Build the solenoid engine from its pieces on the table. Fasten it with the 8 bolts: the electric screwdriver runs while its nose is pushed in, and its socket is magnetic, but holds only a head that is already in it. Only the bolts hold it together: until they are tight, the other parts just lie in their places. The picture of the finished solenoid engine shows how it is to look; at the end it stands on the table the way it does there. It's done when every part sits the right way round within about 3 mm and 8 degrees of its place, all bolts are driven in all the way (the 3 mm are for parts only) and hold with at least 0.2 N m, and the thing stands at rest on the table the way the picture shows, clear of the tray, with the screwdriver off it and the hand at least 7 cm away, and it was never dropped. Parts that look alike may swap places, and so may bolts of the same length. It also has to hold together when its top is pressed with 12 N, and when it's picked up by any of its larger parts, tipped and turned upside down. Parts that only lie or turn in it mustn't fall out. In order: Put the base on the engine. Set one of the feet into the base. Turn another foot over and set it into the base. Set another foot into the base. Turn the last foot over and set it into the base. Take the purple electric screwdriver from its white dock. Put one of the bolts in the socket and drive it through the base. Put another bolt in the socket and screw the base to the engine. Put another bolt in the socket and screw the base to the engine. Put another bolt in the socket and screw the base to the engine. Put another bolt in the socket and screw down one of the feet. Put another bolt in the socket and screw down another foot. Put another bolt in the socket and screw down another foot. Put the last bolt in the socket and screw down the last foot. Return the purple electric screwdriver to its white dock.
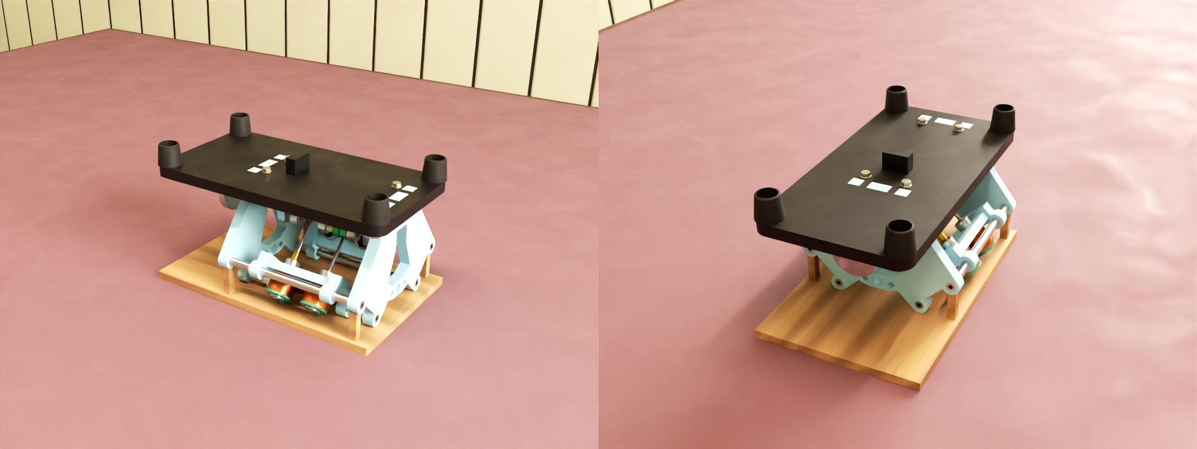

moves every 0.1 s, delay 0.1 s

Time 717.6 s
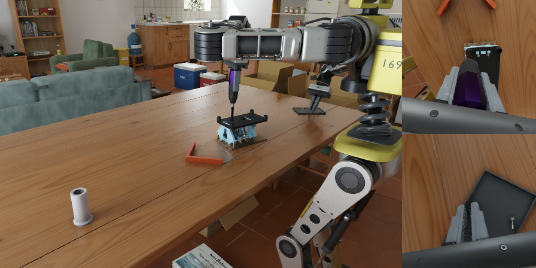C522 R648623631461584463431501573009e694545591 L534569523498600501473499596032e511522455

hold
hold
hold
hold
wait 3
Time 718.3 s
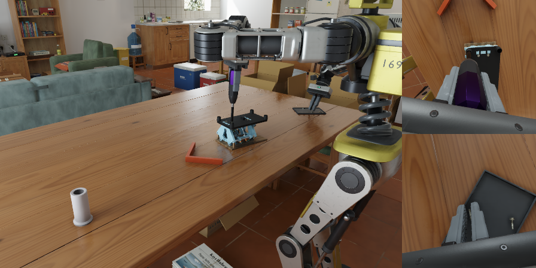C522 R648623631461584463431500573009e694545591 L535569523498600501473499596032e511522455

hold
hold
hold
hold
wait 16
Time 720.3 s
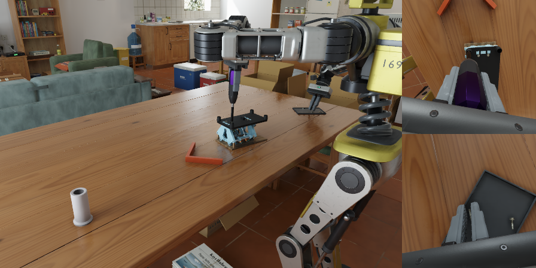C522 R648623631461584463431500573009e694545591 L534569523498600501473499596032e511522455

hold
hold
hold
hold
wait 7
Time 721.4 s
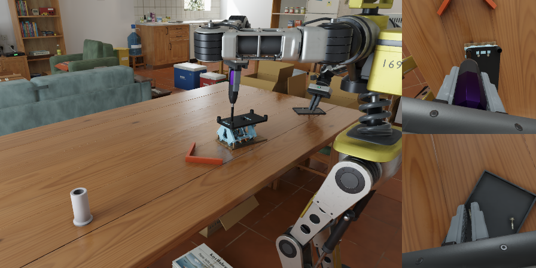C522 R648623631461584463431501573009e694545591 L534569523498600501473499596032e511522455

hold
hold
R500501500
R500503500 L501502501
R500505499500499500503 L501504502
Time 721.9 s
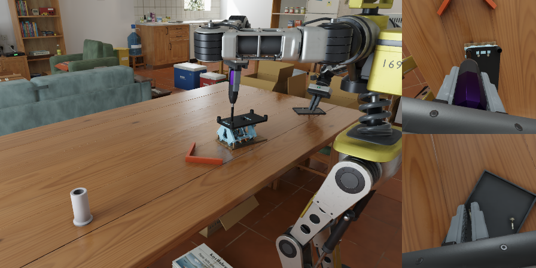C522 R648623631461584463431500573009e694545591 L535570523498600501473499596032e511522455

R501506500500499500503
R501504500500499500503
R500502500500500500496
hold
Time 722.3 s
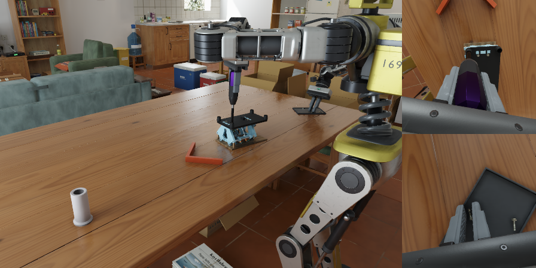C522 R648625631462584462431500572012e693547591 L535571523498600501473499596032e511523456

R500501500501500499500
R501502501504500497500
R503502502508500492500
R503502502511500488500
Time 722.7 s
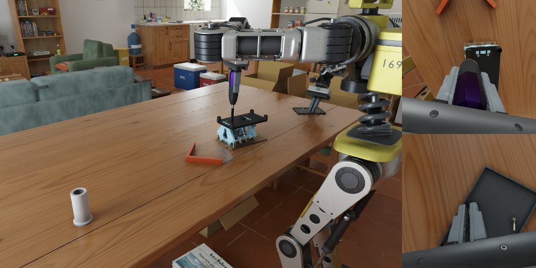C522 R648626631465587466431500572005e694546590 L535571523499600501473499596032e511523456

R503502503513500487500
R504502504513500487500
R504502503512500487500 L501499500
R503502502512500487500
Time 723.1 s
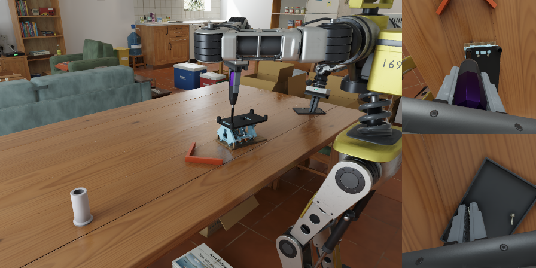C522 R650627632483597483431500572005e698541590 L535571523499600501473499596032e511523456

R502502502511500488500
R501502501509500491500
R500502500505500495500
hold
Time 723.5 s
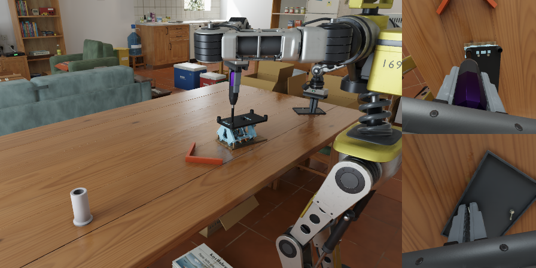C522 R650627633500600499431501572005e699539590 L535571523498600501473499596032e511523456

R500502499
R500502499500500501495
hold
hold
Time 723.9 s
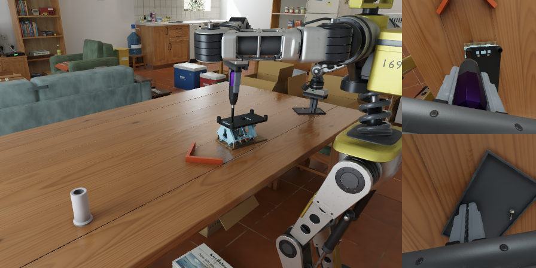C522 R650627633499600500431500572002e699539590 L535571523498600501473499596032e511523456

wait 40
L500500500
L499501500
L499502499
hold
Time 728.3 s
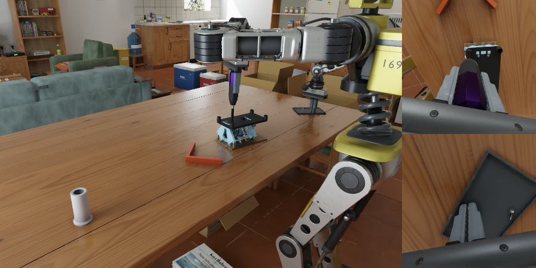C522 R650627632500600500431500572002e699539590 L535571523499600501473499596032e511523455

L500501500
L500502500
L500502501
L499500502
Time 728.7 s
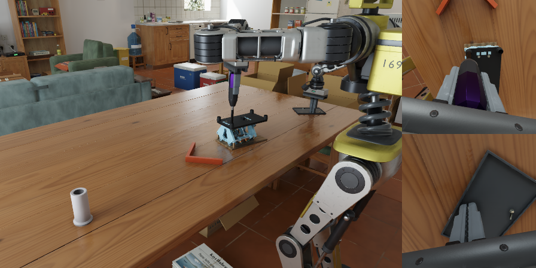C522 R650627632500600500431500572002e699539590 L535572523499600501473499596032e511523455

L499501501
L500501498
L502501498
L503501501
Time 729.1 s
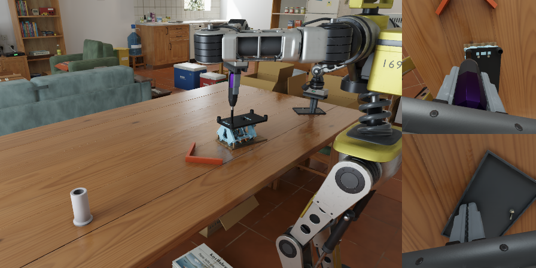C522 R650627632499600500431500572002e699539590 L534572523498600501473498596032e511523455

L502501502
L498500501
L498501500
L500502500
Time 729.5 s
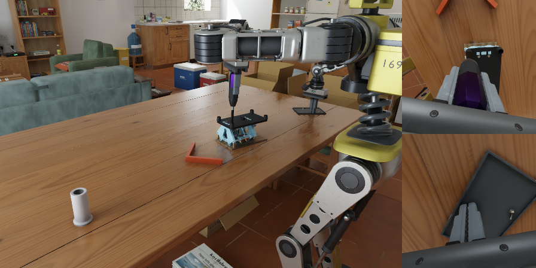C522 R650627632499600500431500572002e699539590 L535572523499600501473499596032e511523456

L501502500
hold
hold
hold
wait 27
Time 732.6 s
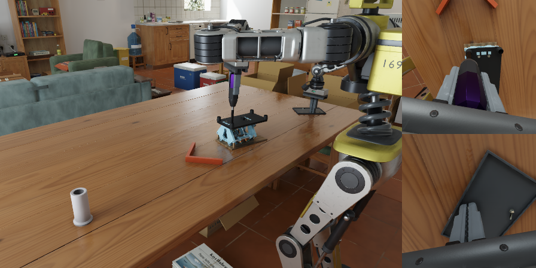C522 R650627632499600500431500572002e699539590 L535573523498600501473499596032e511524455

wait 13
R500499500 L500503500
R499495500 L500504500
R497490498499502500500 L500505500
R494486494498505500500 L500505500
R488487489497509501500 L500505500
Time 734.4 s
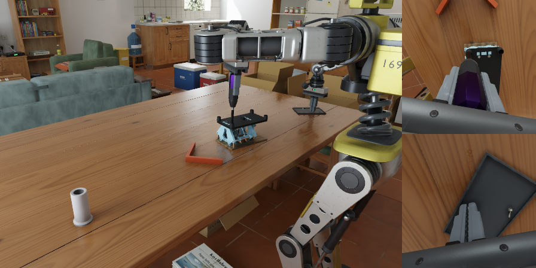C522 R650624632499600499433501574002e699538590 L535573523498600501473499596032e511524455

R484489484496513501500
R480492481495516501500e497497503
R478493479494518502500 L500504500
R477494478494519502500
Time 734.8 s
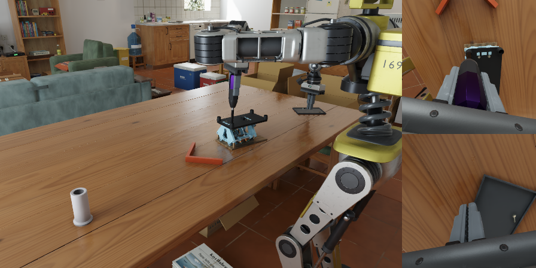C522 R642620625497600493449505586002e699536591 L535573523498600501473499596032e511524455

R477495478494518501500 L500504500
R477495478494518501500
R477494479494519501500
R477494478493518500500
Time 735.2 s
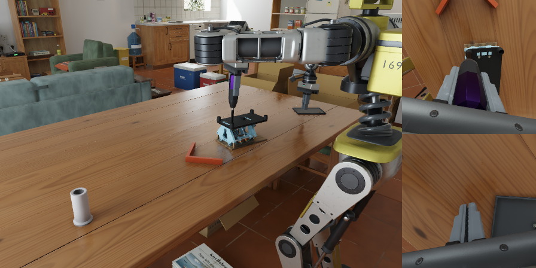C522 R632617615492599486475512596002e697537592 L535574523498600501473499596032e511524455

R477495478493518500500
R477495478493518499500
R477494478493518499500 L500504500
R477494479493518499500
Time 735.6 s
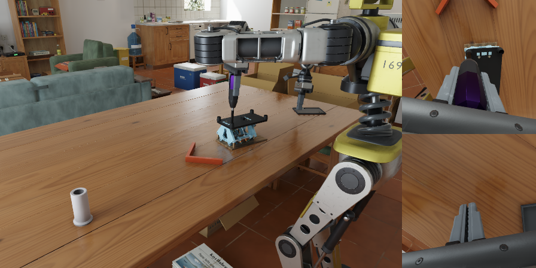C522 R622615605488597478502522597002e694540592 L535574523498600501473499596032e511524455

R478495478492518499500
R478495478492518498500 L500504500
R478495479492518497500
R477494479492517497500
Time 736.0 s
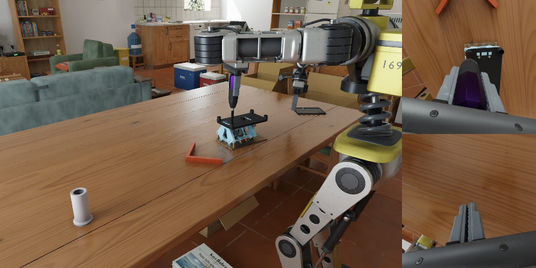C522 R613612596483594471529533590002e690543593 L535574523498600501473499596032e511525455

R477494478492517497500 L500504500
R477494479492518497500
R478494479491518497500
R478494479491517497500 L500504500
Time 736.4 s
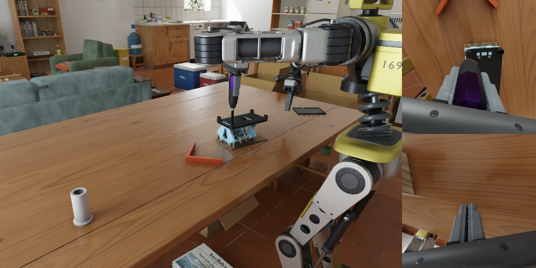C522 R603610587479591465553541574002e685547594 L535574523498600501473499596032e511525455

R477495479491516496500
R477495479491516495500
R478495479491516495500
R478494479491516495500 L500504500
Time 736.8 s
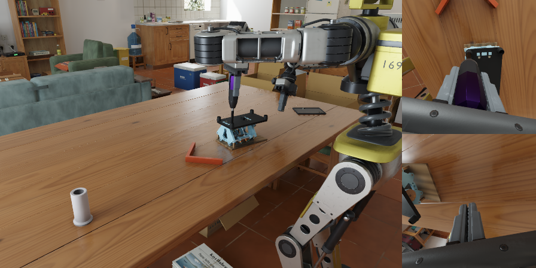C522 R593607577475587458572545553002e679551594 L535574523498600501473499596032e511525455

R478494479490517495500
R478494479490516494500
R478494478490515494500
R478494478490515494500 L500504500
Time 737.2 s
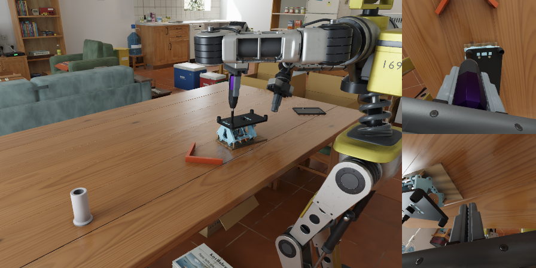C522 R584605568472583452585545527002e672554594 L535574523498600501473499596032e511525455

R478494479489515493500
R478494479489515493500 L500504500
R478494478490515493500
R478494479490515493500
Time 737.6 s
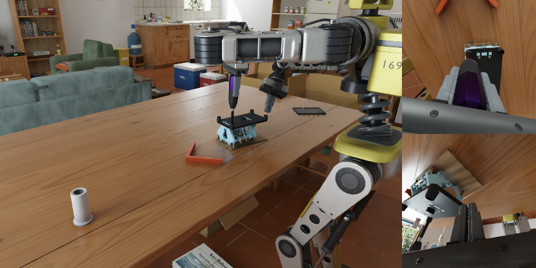C522 R574602558468578446593537500002e664558593 L535574523498600501473499596032e511525455

R477494479489514492500
R478494478488514492500
R478494478489514492500
R478494479489513492500 L500504500
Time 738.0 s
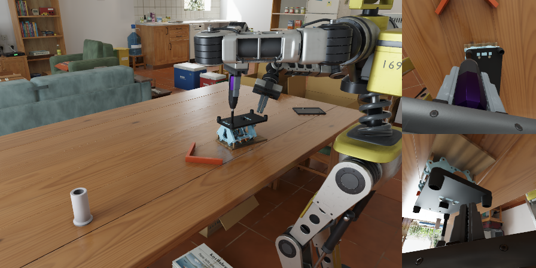C522 R565599549465572440594524474002e656561590 L535574523498600501473499596032e511525455

R478494478488513491500
R478496479489512492500
R479499480491510493500
R483504482494507495500
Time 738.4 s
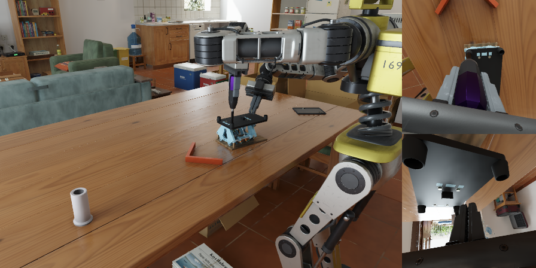C522 R555597539462567436589506455002e647564587 L535575523498600501473499596032e511525455

R487509484496505497500 L500504500
R492511489
R495510493499501500500
R498507497
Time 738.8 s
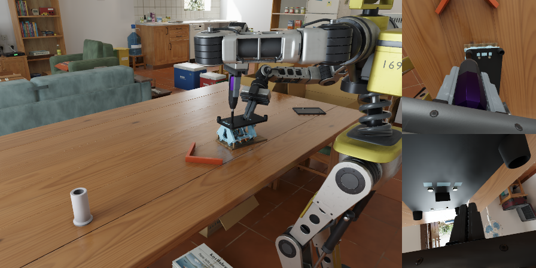C522 R550601533461565435586500449002e642567583 L535575523498600501472499596032e511525455

R499504499
hold
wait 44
R500501500
R500502500
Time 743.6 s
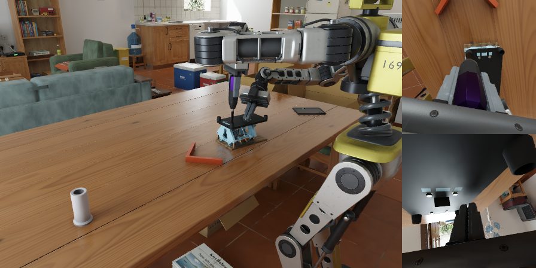C522 R550602532461565434586500449002e641568582 L535575523498600501473499596032e511525455

R500503500
R500504500
R499505500 L500503500
R499504500 L500501500
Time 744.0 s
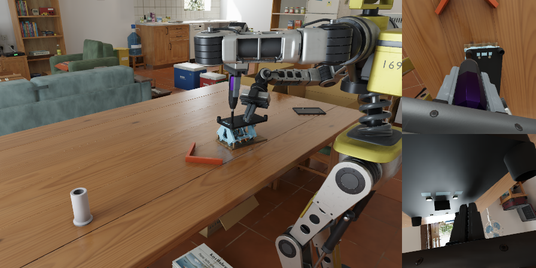C522 R550604532461565434586500449002e642568582 L535575523498600501473499596032e511525455

R500504500 L500499500
L500496500
L500493500
L500490500
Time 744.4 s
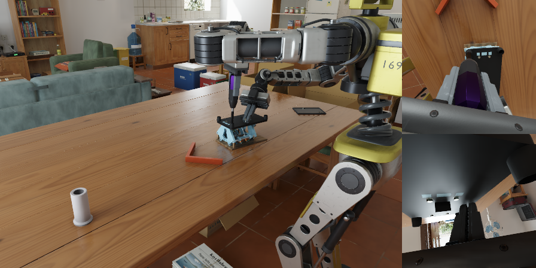C522 R550604532461564434586500449002e642569582 L535574523498600501473499596032e511525455

L500487500
L499487501
L499486501
L500485500
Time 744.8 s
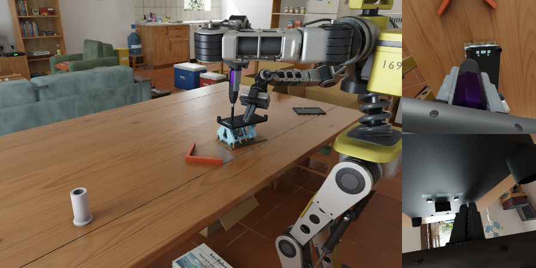C522 R550604532461564434586500449002e642569582 L535569523499600501473499596032e511523455

L500485500
L500485500
L501486502
R500501500 L505488508
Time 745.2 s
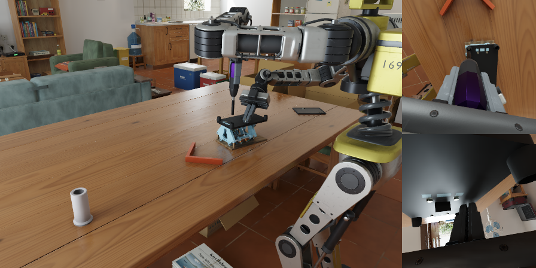C522 R550604532461564434586500449002e642569582 L535562523498600501473499596032e511520456

R501498501 L511491515e503491518
R503493504499500500500 L518493525
R505489509496500502500 L524495532
R508491516492500505500 L528497534
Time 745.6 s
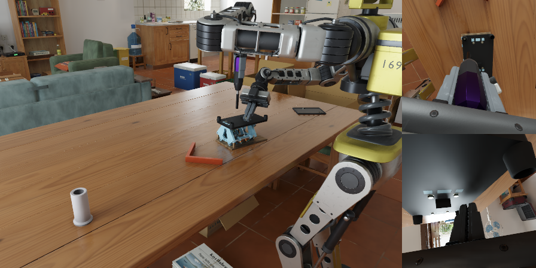C522 R550602534461563433586500449002e642568582 L541559531499600500473499596032e512517464

R512493522489500507500 L529497535
R515495526486500508500 L529498535
R517497529485500508500 L528498535
R517498530485500509500 L527498535
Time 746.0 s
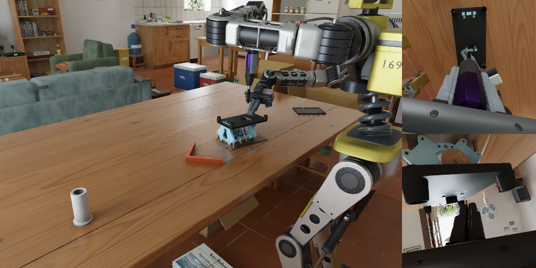C522 R556599544455546424586500449002e651570583 L553558546499600500473499596032e519515482

R517498530485500509500 L526498533
R515498528486500508500 L522499527
R513497525488500507500 L515501519
R510497518491500505500 L507504510
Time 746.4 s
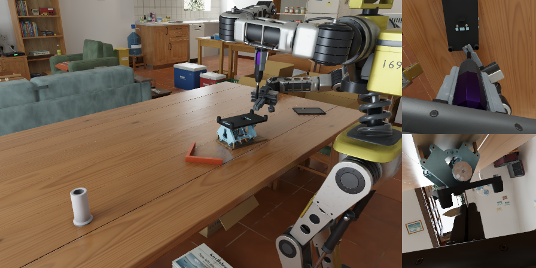C522 R563598557450523416586500449002e657573581 L564558559499600500473499596032e529514496

R506497511494500503500 L503505504
R503498504 L501504500
R501499501 L500502500
hold
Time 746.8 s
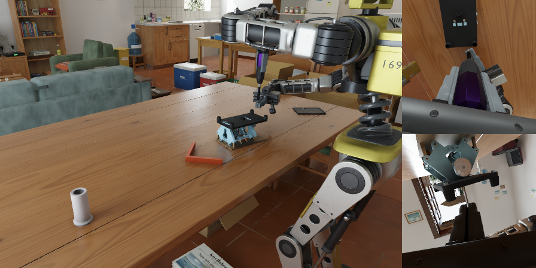C522 R565597561449514415586499449002e658574580 L565560561499600501473499596032e531515499

L500500500
hold
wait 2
R500499500
hold
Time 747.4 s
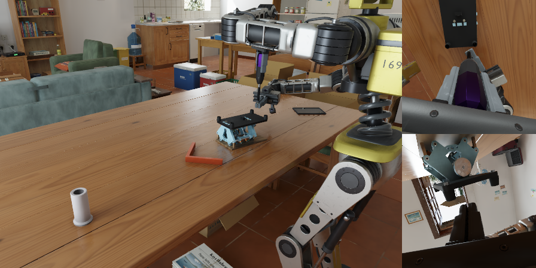C522 R565597561449515415586499449002e658574580 L565560561499600501473499596032e531515499

hold
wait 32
L500500500
L500503499
L500505499
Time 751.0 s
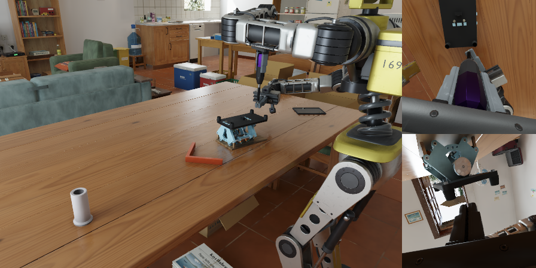C522 R565597561449515415586499449002e658574580 L565561561499600501473499596032e531515499

L500505500
L500505500
L500505500
L500507500
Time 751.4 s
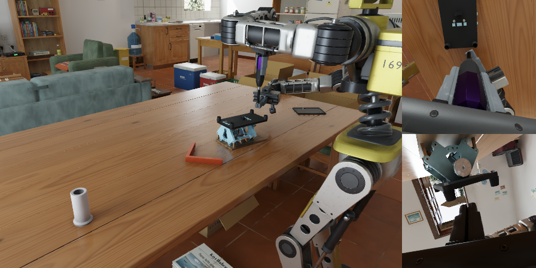C522 R566597561449515415586499448002e658574580 L565563561499600501473499596032e531517499

L500508500
L500505500
L500500500
L500497500
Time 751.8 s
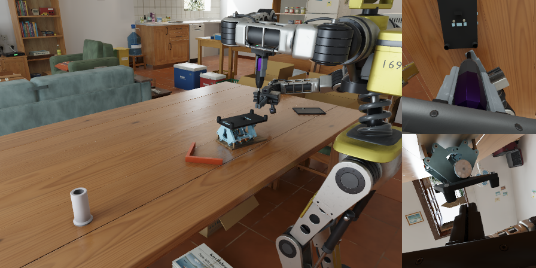C522 R566597561449516415586499448002e658574580 L565564561499600501472499596032e531517499

L500497500
L500498500
hold
hold
hold
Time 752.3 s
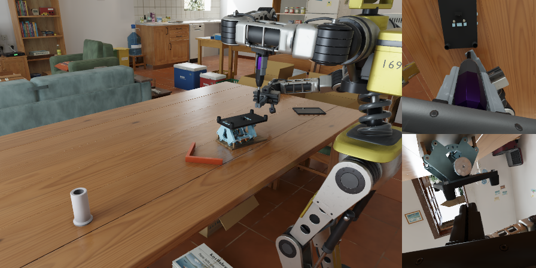C522 R565597561449515415586499448002e658574580 L565563561499600500473499596032e531517499

hold
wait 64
R500500499500500500514
R500500499500500500507
hold
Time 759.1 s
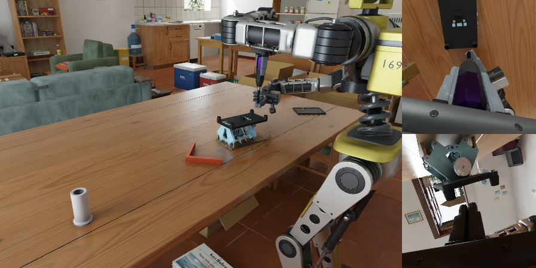C522 R565597561449515415586499449016e658574580 L565563561499600500473499596032e531517499

hold
hold
R501500501
R501500503
R504498507 L499499499
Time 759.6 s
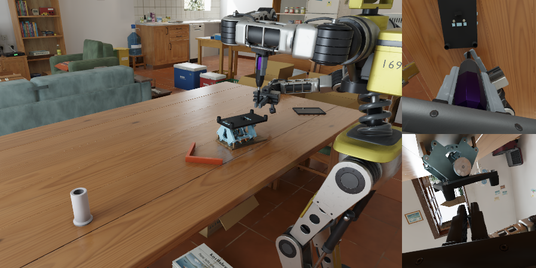C522 R565597561449515415586499449008e658574580 L565563561499600501473499596032e531517499

R508497512501499501500 L496499497
R514498517504498502500 L488499493
R518500519508497502500 L480499489
R522503519512496503500 L469499484
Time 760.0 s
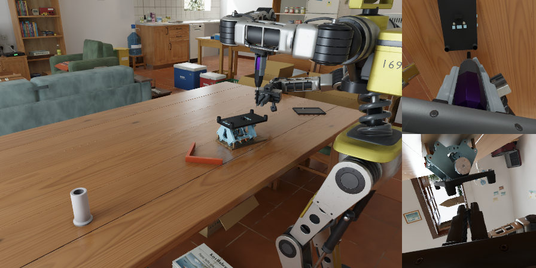C522 R569596566450516415586502450008e659572582 L563563560499600501473499596032e529517497

R525505518515495504500 L461498480
R526507517516494504500 L456499478
R527508517516493504500 L454499477
R527508518516492504500 L454499477
